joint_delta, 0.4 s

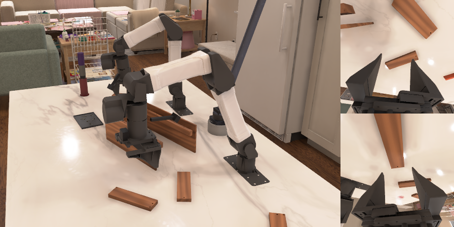R joints -16 0 116 69 104 110, 307 -370 822, -16 -20 -97, 82 -58 -2, 72. L joints 0 24 78 78 88 3, 398 294 872, 1 -3 -100, -6 100 -3, 75. Camera 699 1231 1443, -33 -86 -40, -93 36 0

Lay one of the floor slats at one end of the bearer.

R495504541453503526496
